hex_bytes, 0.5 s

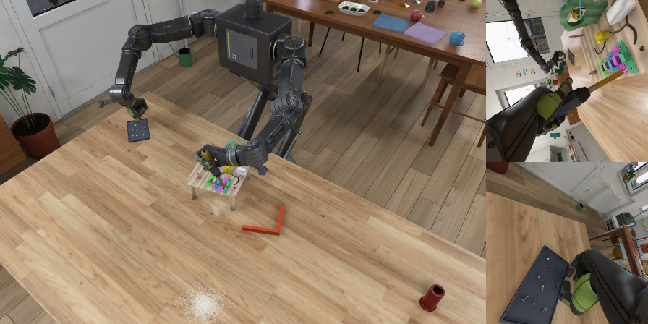R -485 1086 1340, 26 96 -11, -11 14 98, 1, tips 18 35 106, 18 59 108, 6 43 74, -10 40 66, -21 39 59. L -161 895 832, -78 53 -32, 36 -4 -93, 0, tips 64 -96 79, 21 -37 81, 5 -29 63, -11 -29 60, -28 -38 69. Base. Camera 1890, -1 71 70, 100 2 0

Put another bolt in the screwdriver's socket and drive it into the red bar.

9288CD8E9642AA1692FE4800800800800800800800800800800800800800800800800800800800800800FFF800800800800800800800800800800800800800800800800800800
